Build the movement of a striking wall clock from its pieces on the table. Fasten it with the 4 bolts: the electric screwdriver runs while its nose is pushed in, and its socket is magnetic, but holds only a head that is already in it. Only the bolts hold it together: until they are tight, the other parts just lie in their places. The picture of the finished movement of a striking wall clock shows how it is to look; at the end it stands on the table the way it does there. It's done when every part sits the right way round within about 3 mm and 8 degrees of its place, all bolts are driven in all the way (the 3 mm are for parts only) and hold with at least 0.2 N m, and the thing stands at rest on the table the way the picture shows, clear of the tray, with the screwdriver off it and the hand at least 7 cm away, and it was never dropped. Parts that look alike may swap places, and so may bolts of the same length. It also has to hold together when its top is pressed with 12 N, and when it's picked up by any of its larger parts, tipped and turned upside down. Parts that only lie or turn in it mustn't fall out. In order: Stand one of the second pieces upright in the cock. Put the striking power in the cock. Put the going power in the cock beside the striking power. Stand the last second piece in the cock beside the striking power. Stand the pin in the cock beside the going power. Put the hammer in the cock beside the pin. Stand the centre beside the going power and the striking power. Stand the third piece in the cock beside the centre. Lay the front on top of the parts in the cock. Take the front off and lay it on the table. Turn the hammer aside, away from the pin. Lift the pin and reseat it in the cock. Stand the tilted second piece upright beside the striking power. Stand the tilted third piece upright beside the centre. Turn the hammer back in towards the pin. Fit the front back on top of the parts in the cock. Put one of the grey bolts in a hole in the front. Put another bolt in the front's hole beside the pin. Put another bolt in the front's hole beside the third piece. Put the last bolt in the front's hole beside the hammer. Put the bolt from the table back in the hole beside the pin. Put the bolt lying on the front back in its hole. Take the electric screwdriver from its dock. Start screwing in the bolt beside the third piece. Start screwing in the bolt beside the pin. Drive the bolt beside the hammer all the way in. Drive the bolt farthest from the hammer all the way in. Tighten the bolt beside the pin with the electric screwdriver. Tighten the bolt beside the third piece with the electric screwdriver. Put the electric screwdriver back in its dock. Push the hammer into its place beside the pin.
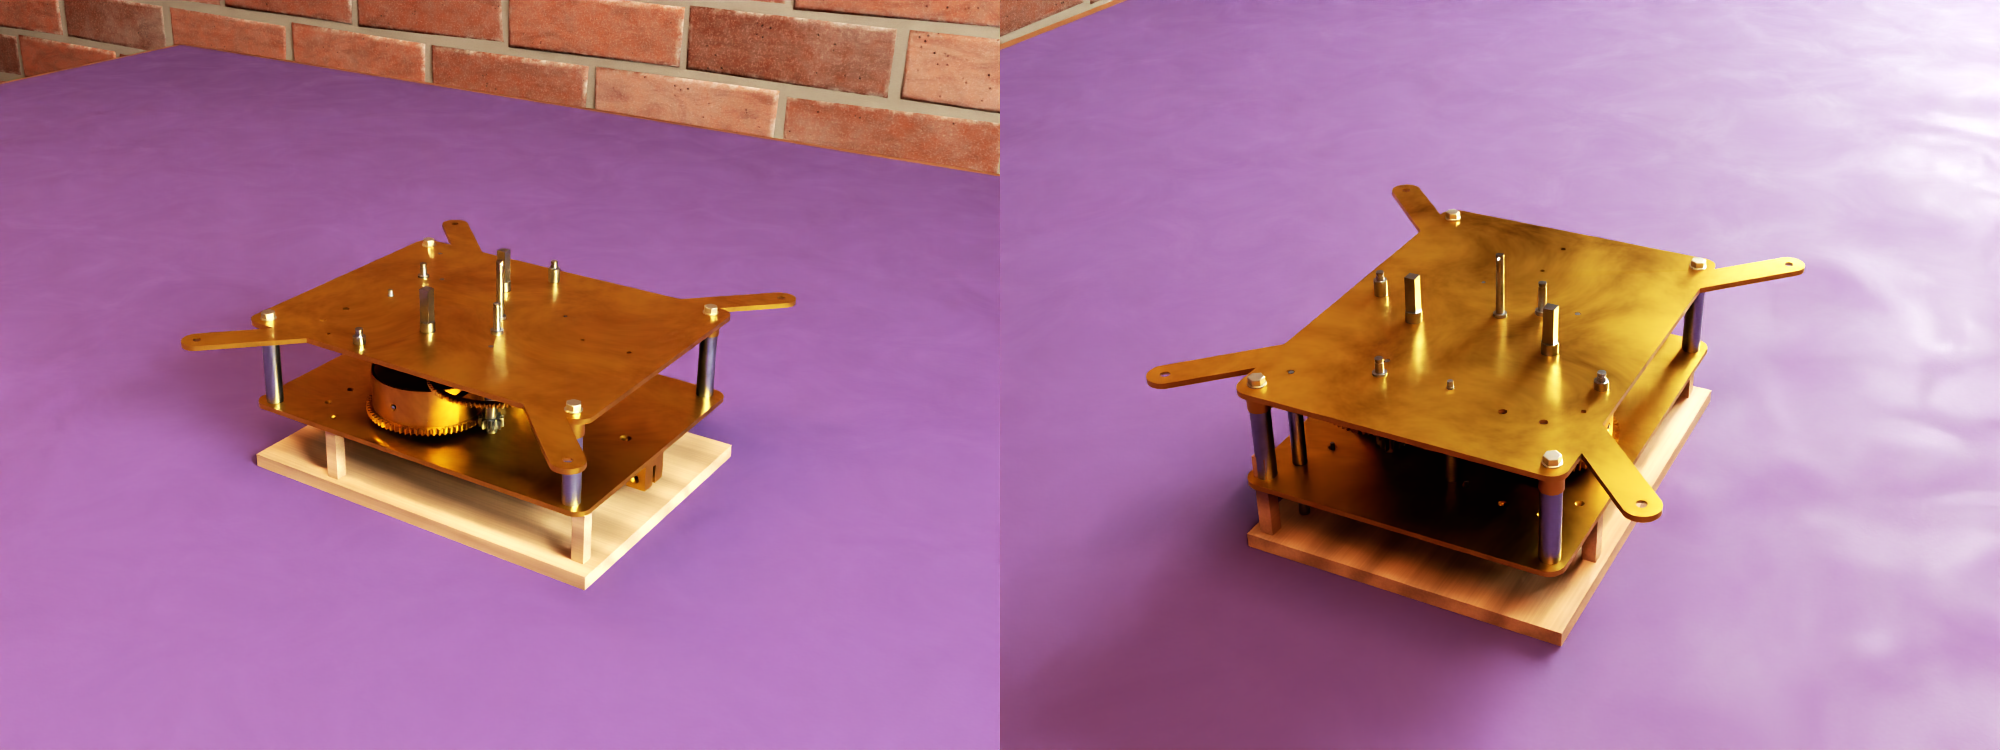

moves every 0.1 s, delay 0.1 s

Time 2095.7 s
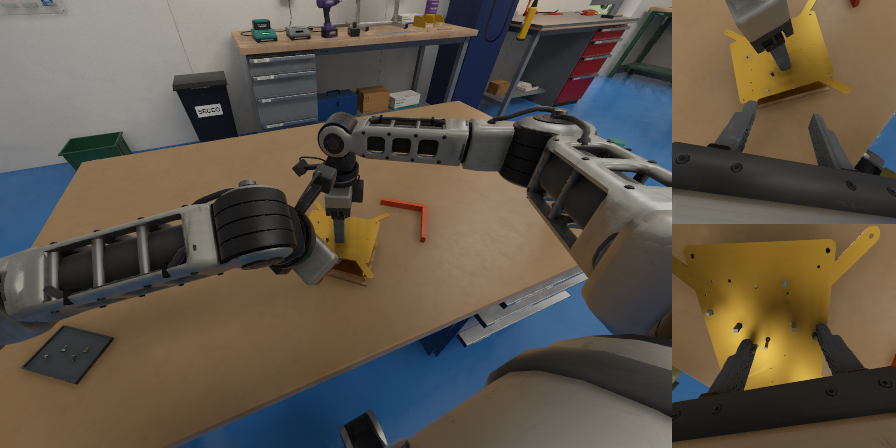C545 R504603348504600497512503599071e569541324 L492583317517581556570529435060e414552269 E475545

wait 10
R499499500
hold
hold
hold
hold
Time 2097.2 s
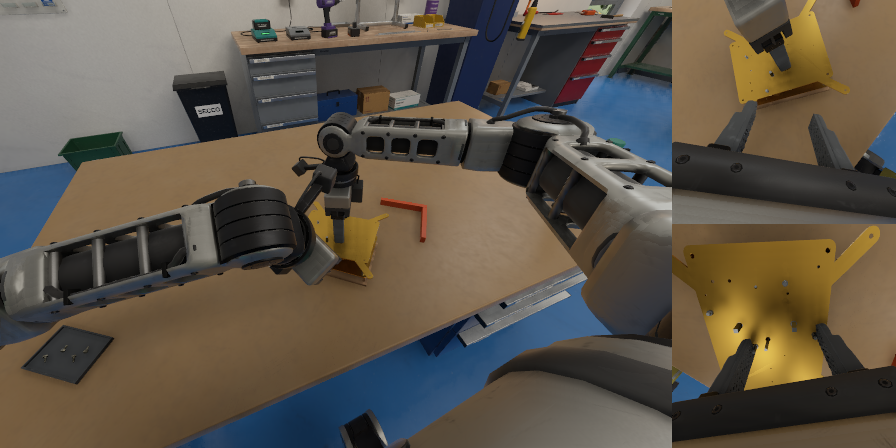C545 R503603348503600497512503599071e569541325 L492583317517581556570529435060e414552269 E475545

hold
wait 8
R500499499
hold
hold
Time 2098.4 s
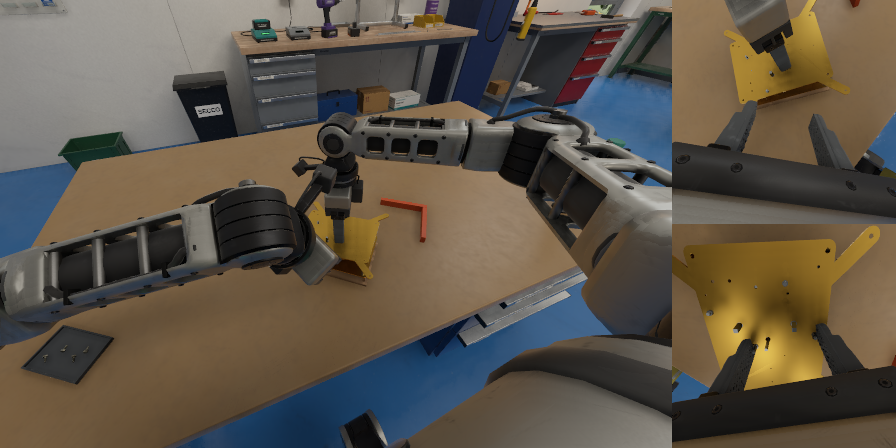C545 R503603348503600497512503599071e569541324 L492583317517581556570529435060e414552269 E475545

hold
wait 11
R500499499
R501499499
hold
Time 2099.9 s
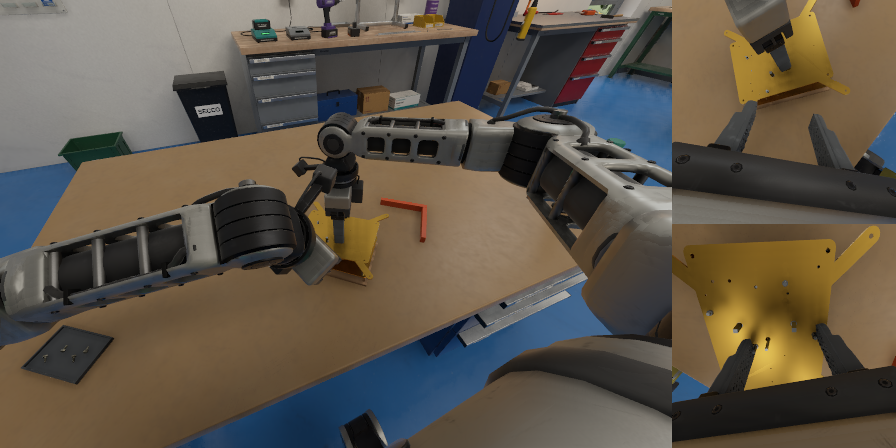C545 R503603348503600497512502599071e569541324 L492583317517581556570529435060e414552269 E475545

hold
hold
hold
hold
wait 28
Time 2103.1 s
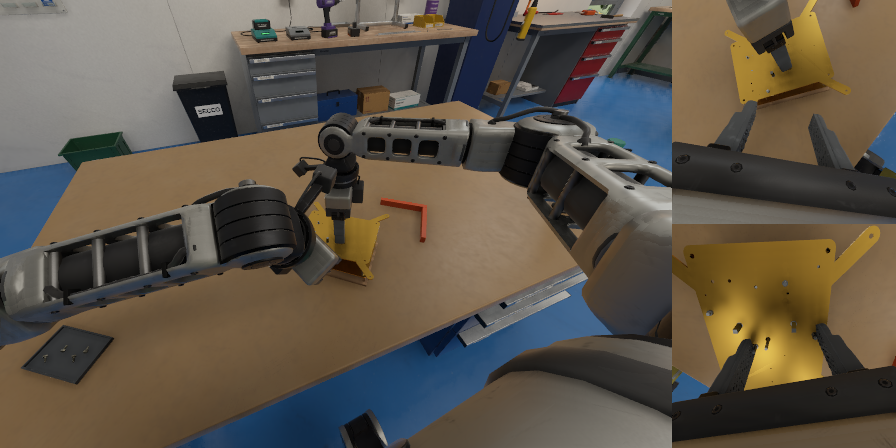C545 R504603348503600497512503599071e569541324 L492583317517581556570529435060e414552269 E475545

hold
hold
hold
hold
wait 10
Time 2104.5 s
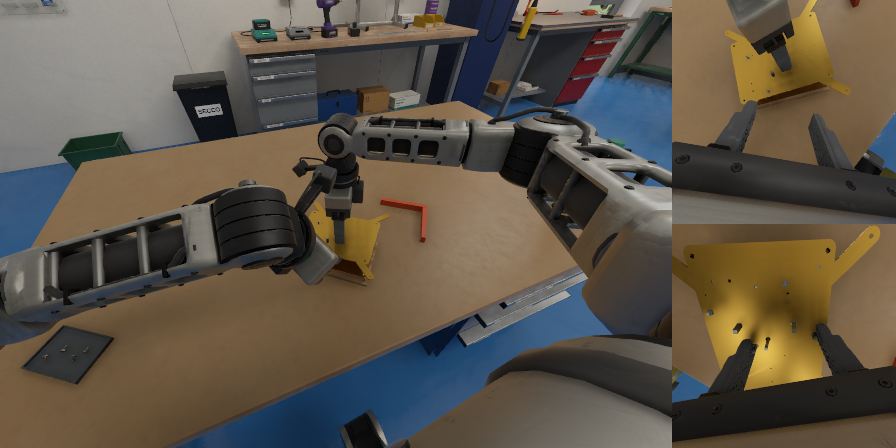C545 R504603348504600497512503599071e569541324 L492583317517581556570529435060e414552269 E475545

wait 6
R499499500
hold
hold
R500500500
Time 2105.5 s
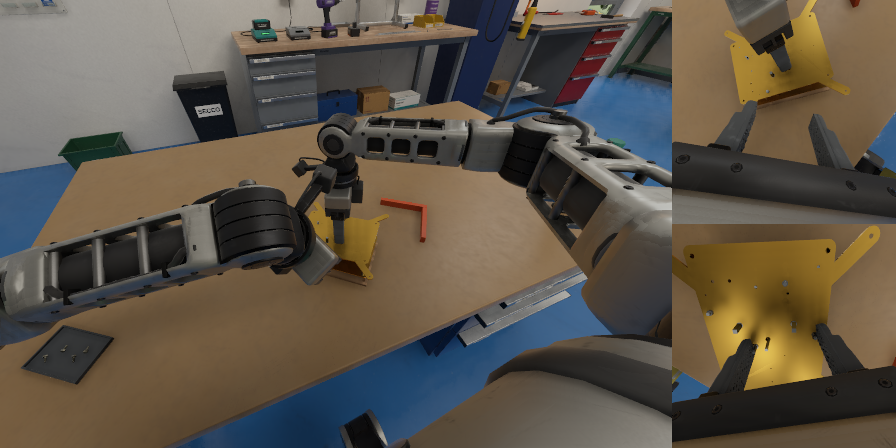C545 R503603348503600497512503599071e569541324 L492583317517581556570529435060e414552269 E475545

hold
hold
R500499500499500500500
hold
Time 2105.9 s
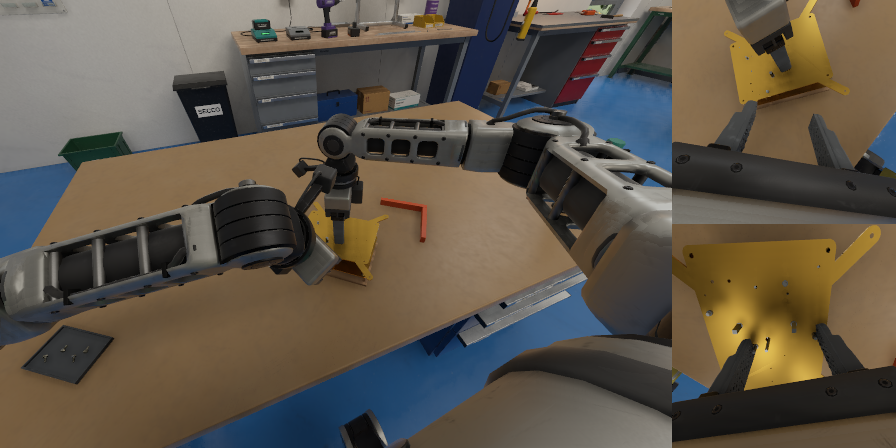C545 R503603348503600497512502599071e569541324 L492583317517581556570529435060e414552269 E475545

hold
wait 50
R500499500
R500500501500500500500
hold
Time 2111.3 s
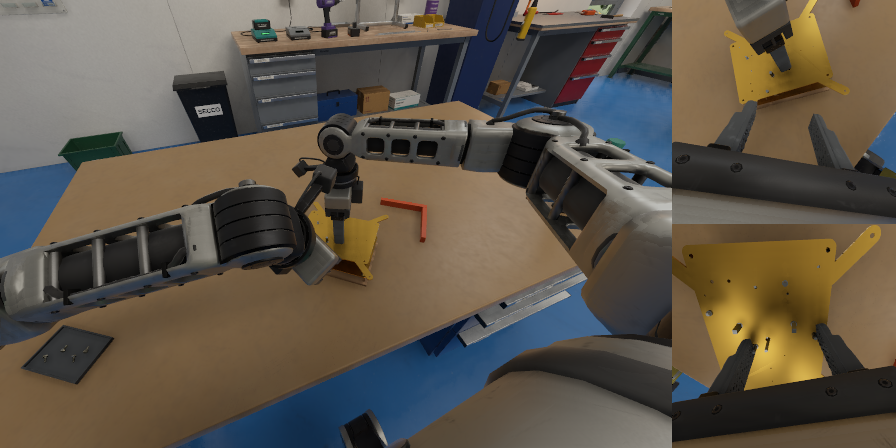C545 R503603348503600497512503599071e569542324 L492583317517581556570529435060e414552269 E475545

R500500500501500499500
hold
hold
R500500500500500500500
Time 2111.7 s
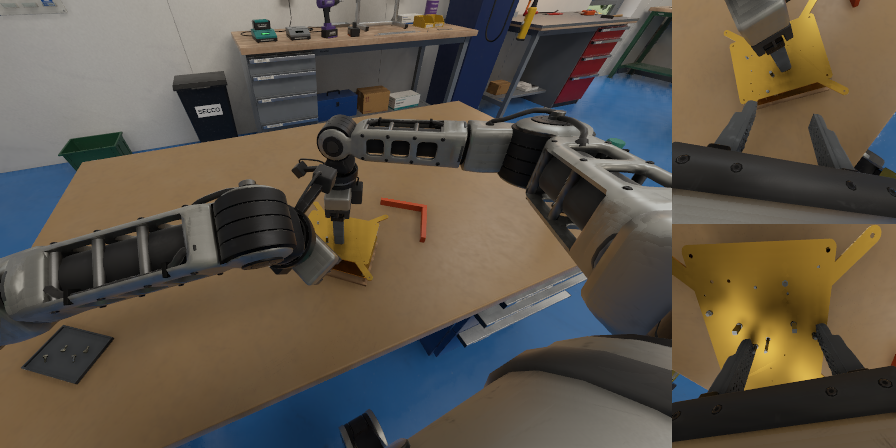C545 R503604348504600498512501599071e568542325 L492583317517581556570529435060e414552269 E475545

hold
hold
hold
hold
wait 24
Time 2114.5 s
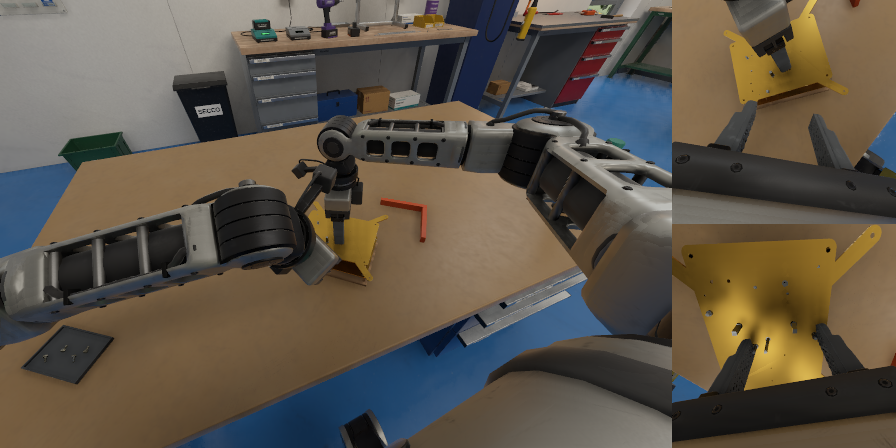C545 R503604348504600499512501599071e569542324 L492583317517581556570529435060e414552269 E475545

hold
hold
hold
hold
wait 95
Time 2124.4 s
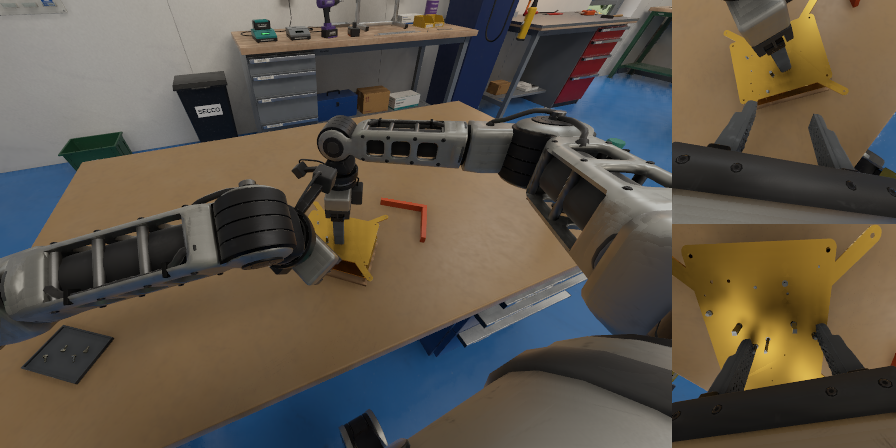C545 R503604348504600499512501599071e569542324 L492583317517581556570529435060e414552269 E475545

hold
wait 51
R500499500499500500500
R501499500
R501499500499500500500
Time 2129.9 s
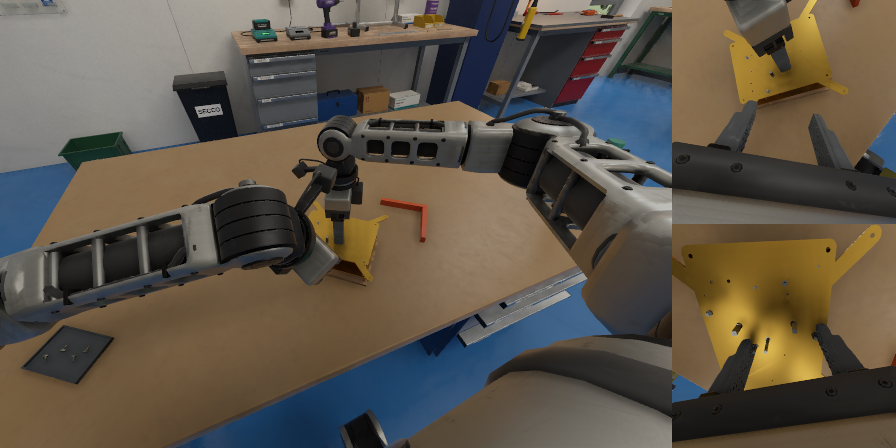C545 R503604348503600498512501599071e569542324 L492583317517581556570529435060e414552269 E475545

hold
R500499499499500500500
hold
hold
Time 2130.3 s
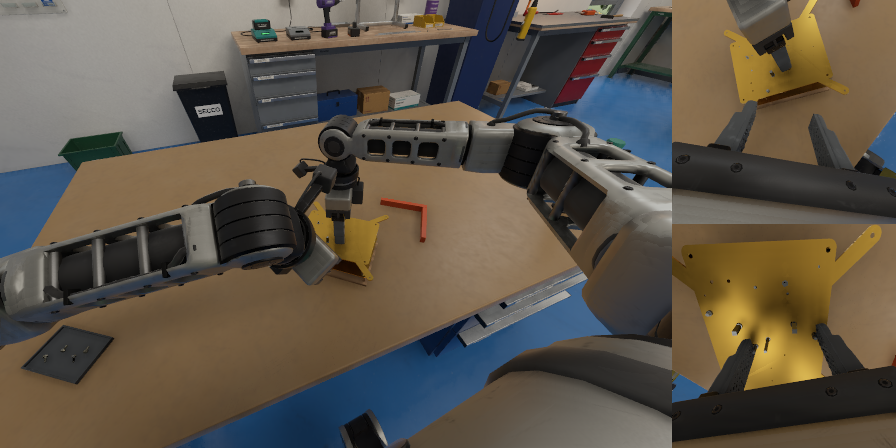C545 R503604348503600498512502599071e569542324 L492583317517581556570529435060e414552269 E475545

hold
hold
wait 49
R500500500499500501500
hold
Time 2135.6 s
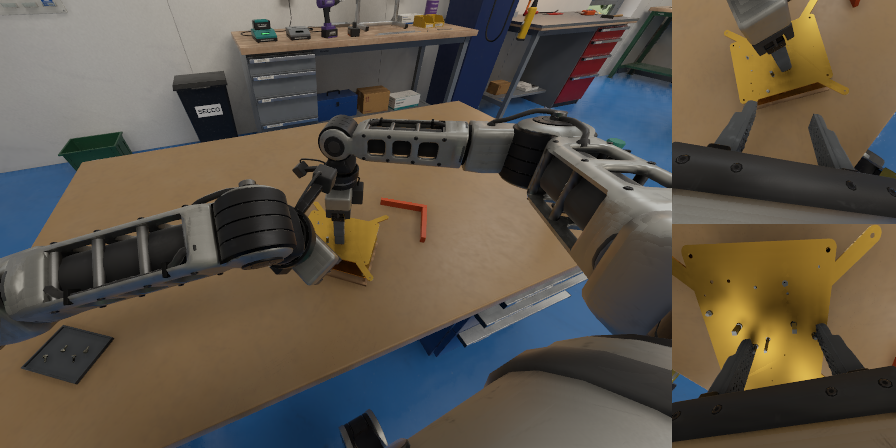C545 R503604348503600498512502599071e569542324 L492583317517581556570529435060e414552269 E475545

R501500499
R500500499500500500500
R500500500
hold
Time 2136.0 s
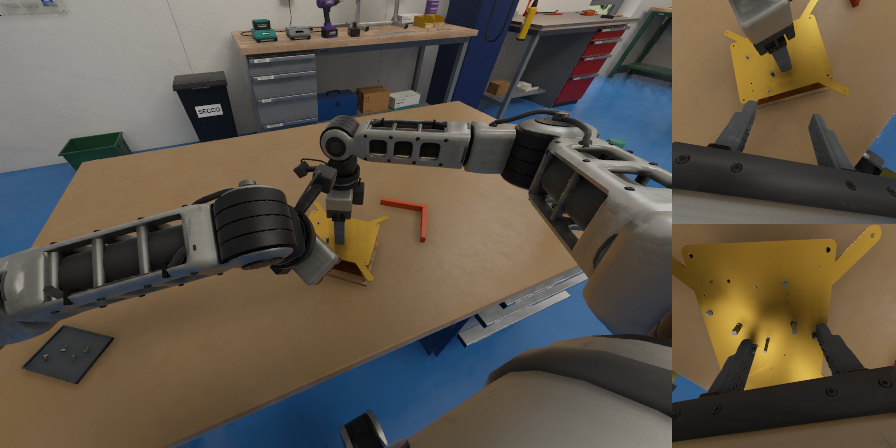C545 R504604348502600498512502599071e570542324 L492583317517581556570529435060e414552269 E475545

hold
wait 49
R500499500
R500499500499500499500
R500498500
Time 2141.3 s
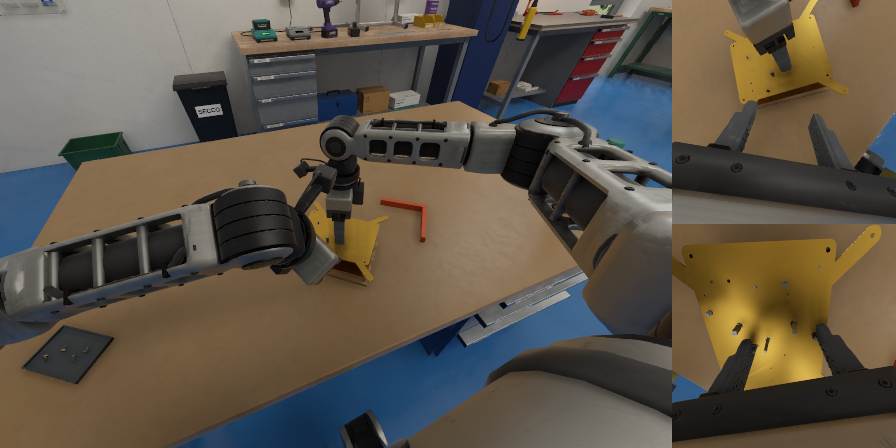C545 R503604348502600498512502599071e570542324 L492583317517581556570529435060e414552269 E475545

hold
hold
hold
hold
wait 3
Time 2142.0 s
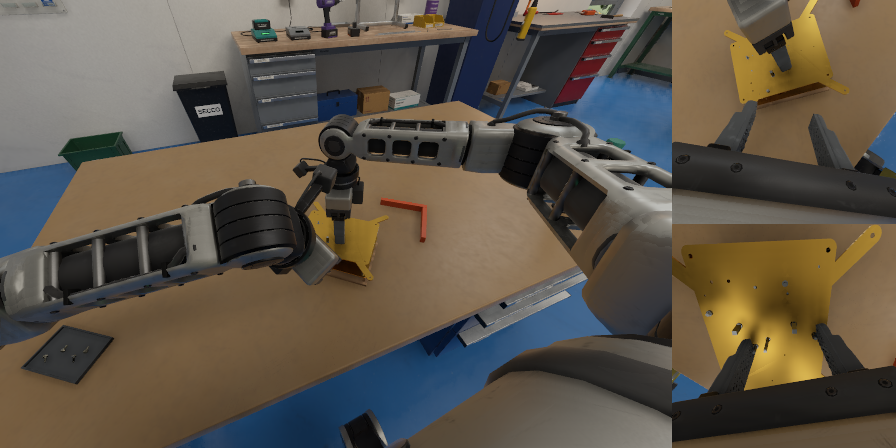C545 R504604348503600497512502599071e569542324 L492583317517581556570529435060e414552269 E475545

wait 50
R501498501
hold
R500499501
hold
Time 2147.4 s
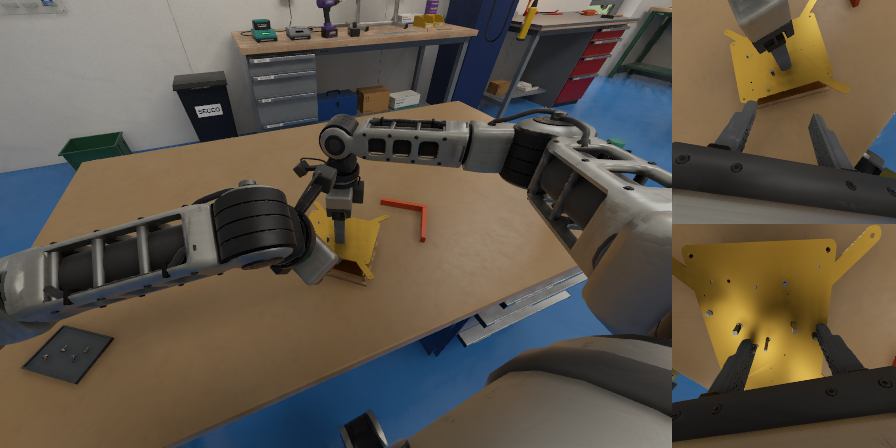C545 R504604349503600497511503599071e569542324 L492583317517581556570529435060e414552269 E475545

R500500499
R500500499500500501500
hold
R500499500500500500500
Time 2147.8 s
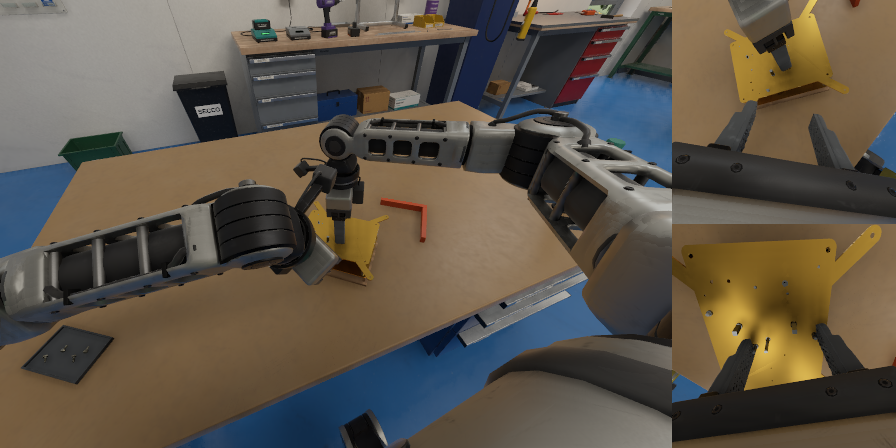C545 R504604349502600498512502599071e569542324 L492583317517581556570529435060e414552269 E475545

hold
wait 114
R500500500
hold
R500501499500500501500
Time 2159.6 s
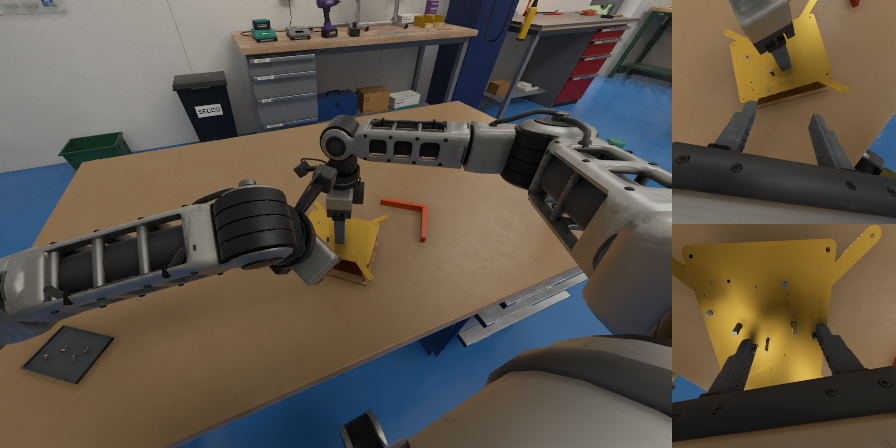C545 R504604349502600498512502599071e569542324 L492583317517581556570529435060e414552269 E475545

hold
hold
hold
hold
R500500499
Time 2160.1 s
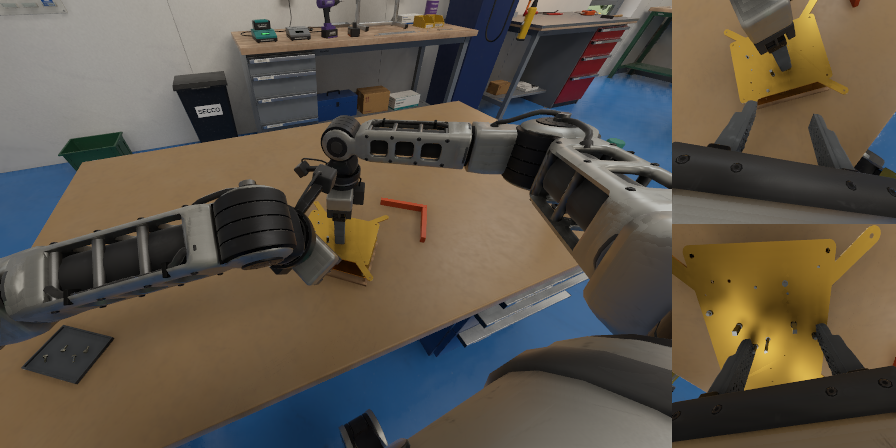C545 R504604349501600499512501599071e570542324 L492583317517581556570529435060e414552269 E475545

hold
hold
hold
hold
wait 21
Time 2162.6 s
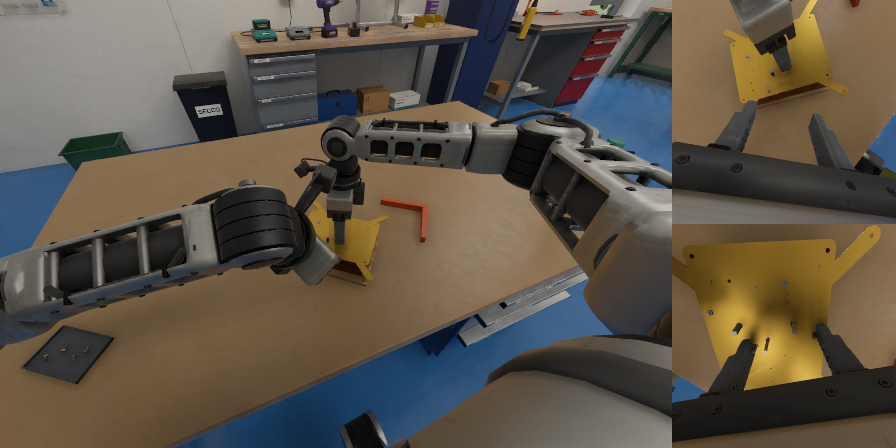C545 R504604348501600499512501599071e570542324 L492583317517581556570529435060e414552269 E475545

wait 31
R500500500499500500500
hold
R500500500499500501500
hold
hold
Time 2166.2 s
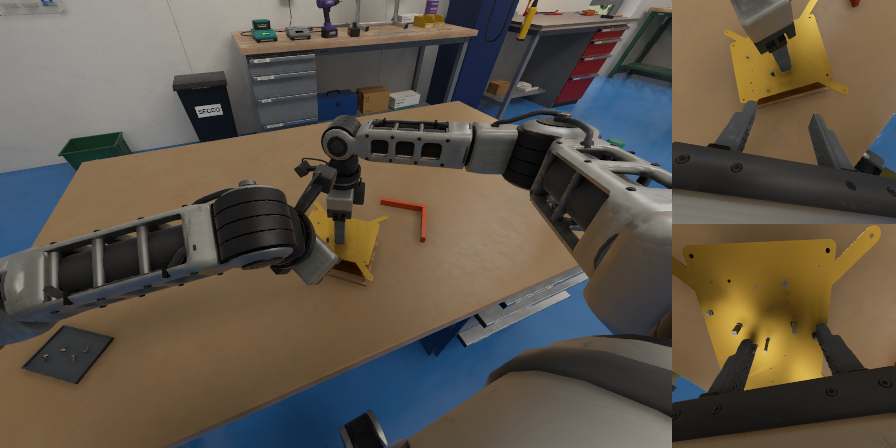C545 R504604348500600498512502599071e570542324 L492583317517581556570529435060e414552269 E475545

R500500500499500500500
hold
hold
hold
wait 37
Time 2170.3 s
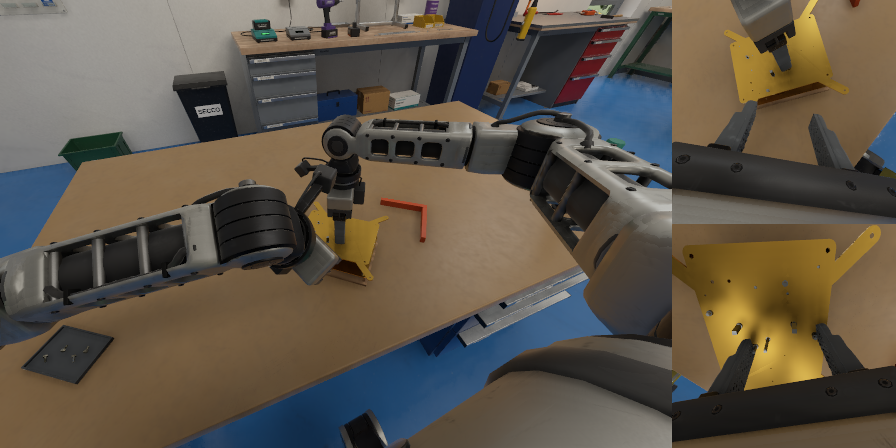C545 R504604348500600497512503599071e570542324 L492583317517581556570529435060e414552269 E475545

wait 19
R500501499500501500500
hold
hold
hold
hold
hold
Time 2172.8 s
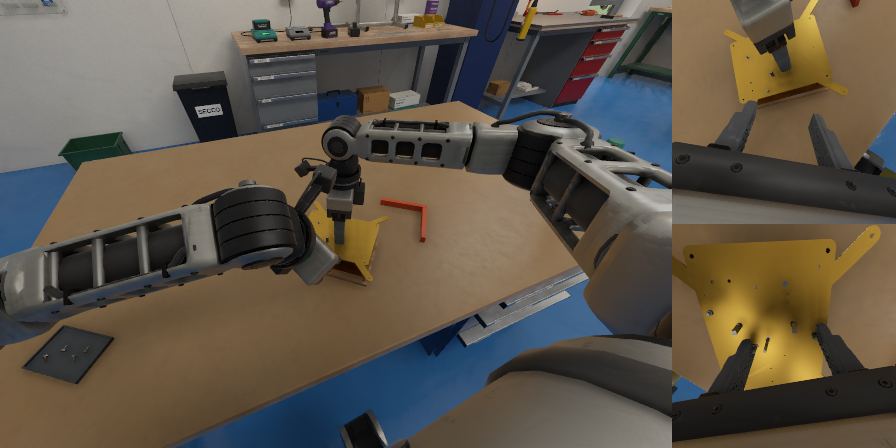C545 R503604348500600498513502599071e570542324 L492583317517581556570529435060e414552269 E475545

hold
hold
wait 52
R500500499
hold
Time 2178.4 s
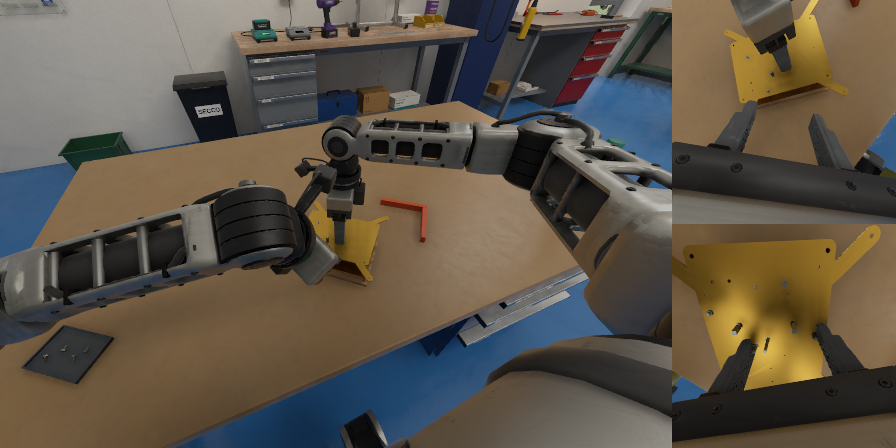C545 R504604348500600498513502599071e570542324 L492583317517581556570529435060e414552269 E475545

R500499500
hold
hold
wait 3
R499499500499499499500
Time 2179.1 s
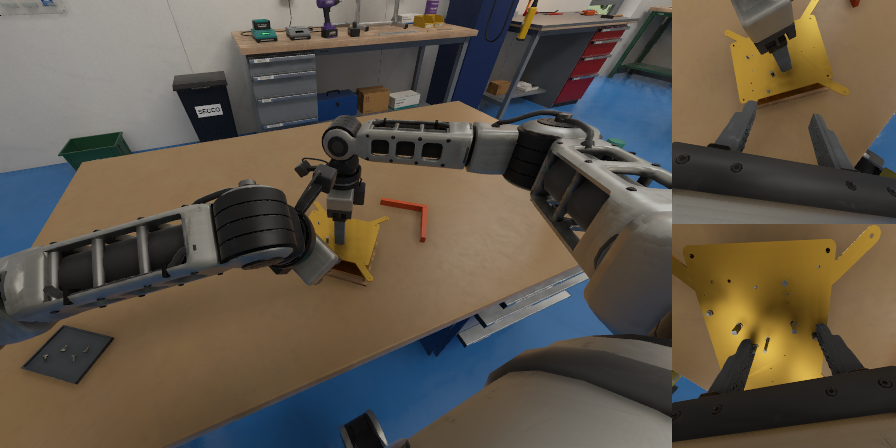C545 R504604348500600498512502599071e570542324 L492583317517581556570529435060e414552269 E475545

hold
R499499500500499500500
hold
hold
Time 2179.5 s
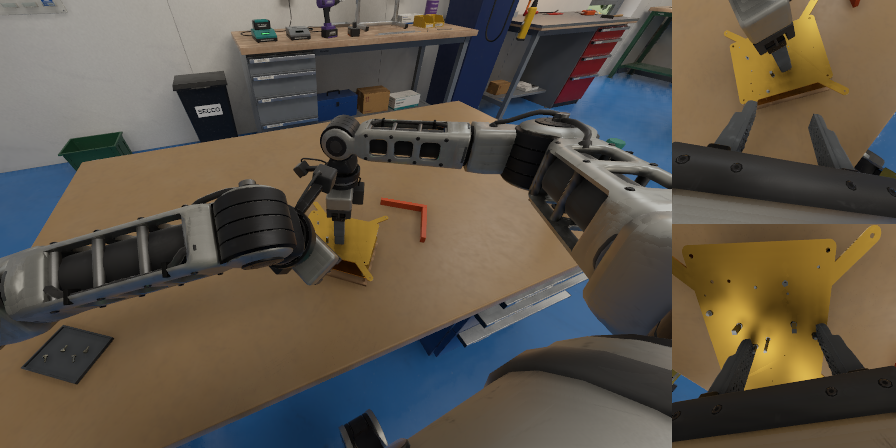C545 R503604348501600497511502599071e570542324 L492583317517581556570529435060e414552269 E475545

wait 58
R500498500
hold
R500498500499500500500
R501498500
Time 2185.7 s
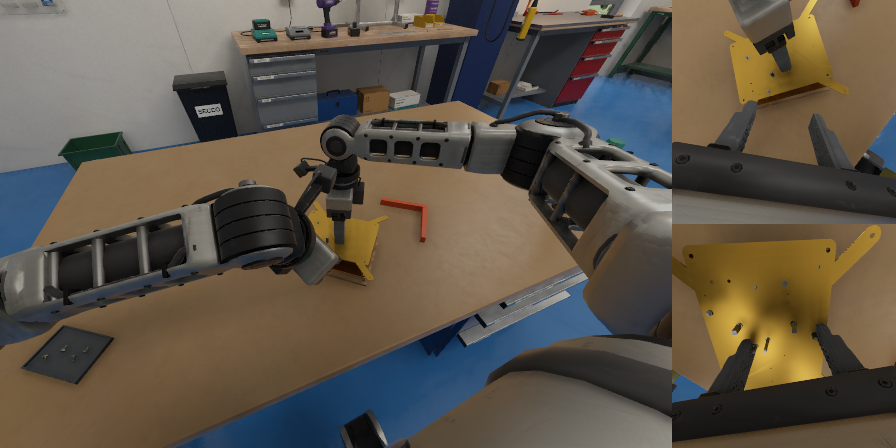C545 R503604348501600497511503599071e570542324 L492583317517581556570529435060e414552269 E475545

hold
hold
hold
hold
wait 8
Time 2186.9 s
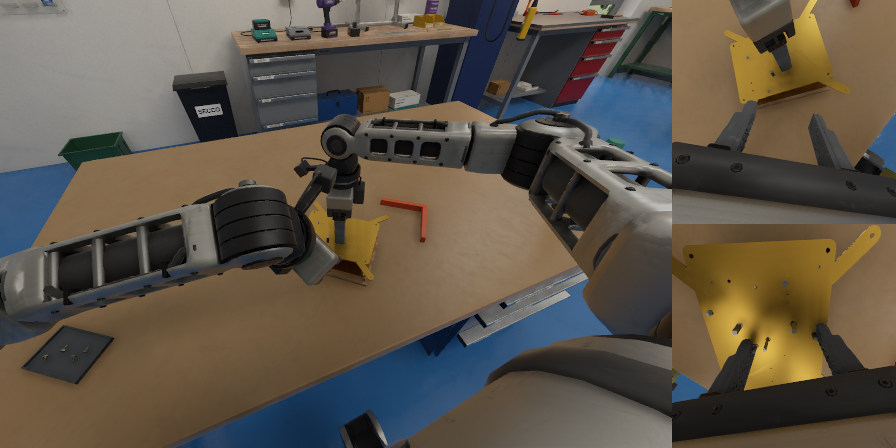C545 R504604348501600497511503599071e570542324 L492583317517581556570529435060e414552269 E475545

hold
R500499500
hold
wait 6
R500499500500499499500
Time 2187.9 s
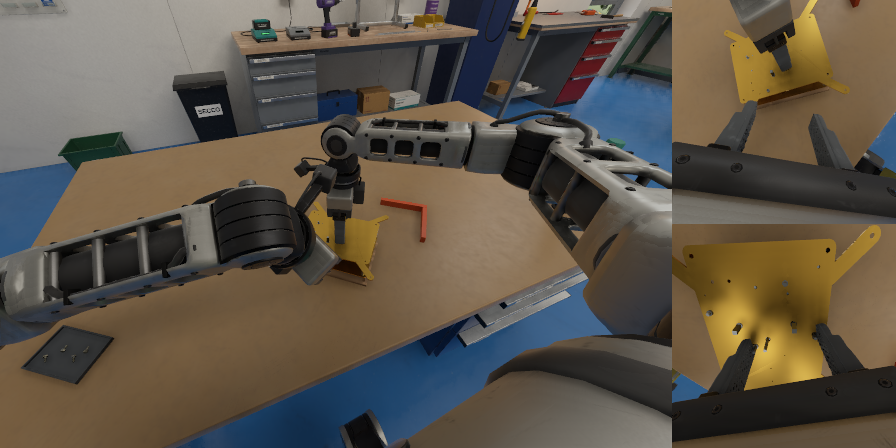C545 R504604348501600497511503599071e570542324 L492583317517581556570529435060e414552269 E475545

hold
hold
hold
hold
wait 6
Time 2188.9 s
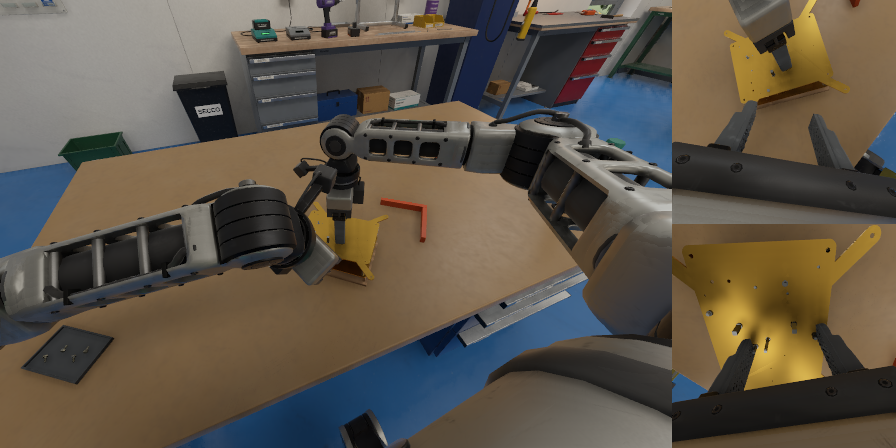C545 R504604348502600497510502599071e569542324 L492583317517581556570529435060e414552269 E475545

hold
hold
hold
hold
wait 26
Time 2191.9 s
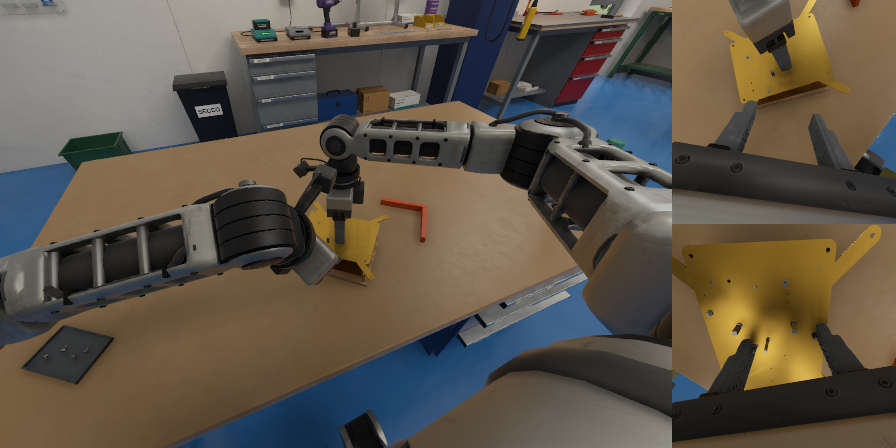C545 R504604348502600497510502599071e569542324 L492583317517581556570529435060e414552269 E475545

R500498499499499501500
hold
R500499500
hold
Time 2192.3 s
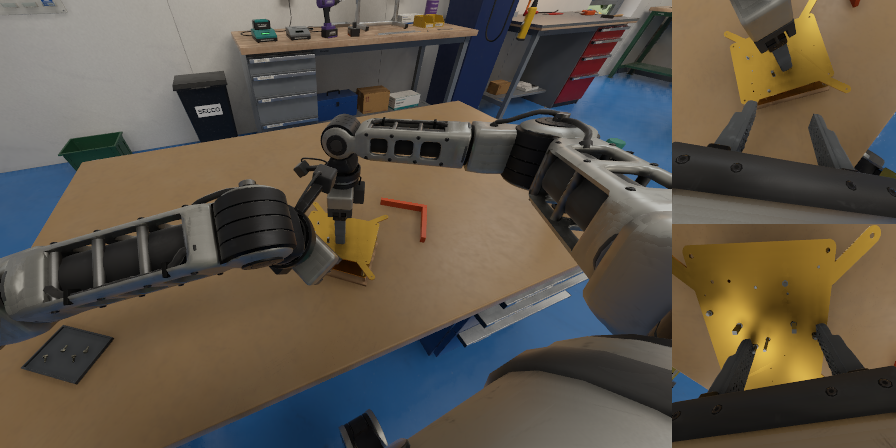C545 R504604348501600497510503599071e570542324 L492583317517581556570529435060e414552269 E475545

hold
hold
hold
hold
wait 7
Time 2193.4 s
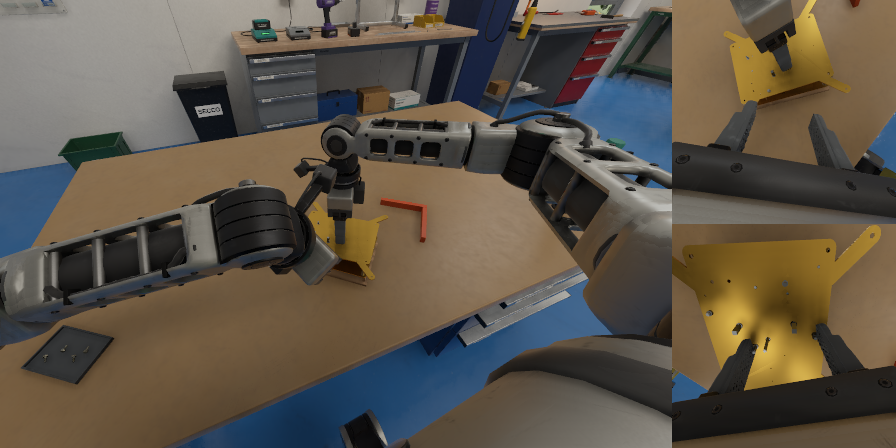C545 R504604348501600497509503600071e570542324 L492583317517581556570529435060e414552269 E475545

hold
hold
hold
hold
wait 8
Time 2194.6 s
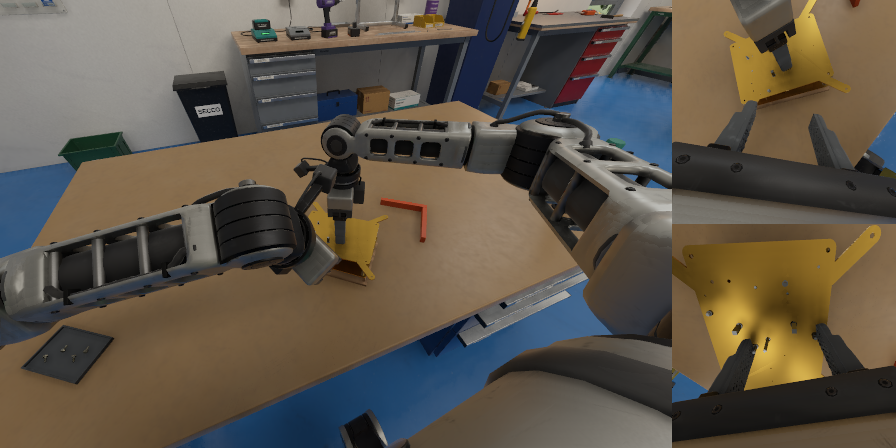C545 R504604348501600497510503599071e570542324 L492583317517581556570529435060e414552269 E475545

hold
hold
hold
hold
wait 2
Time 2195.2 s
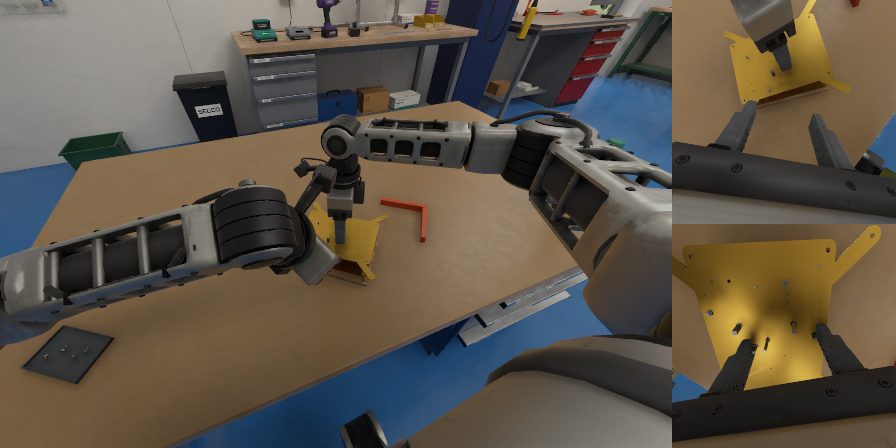C545 R504604348501600497510503599071e570542324 L492583317517581556570529435060e414552269 E475545

hold
hold
hold
hold
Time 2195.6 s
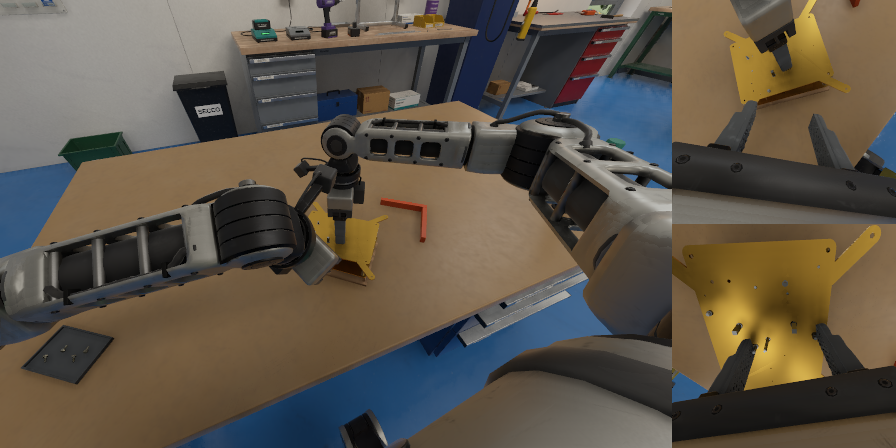C545 R504604348501600497510503599071e570542324 L492583317517581556570529435060e414552269 E475545

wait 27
R500499500
hold
R499499500500500501500
hold
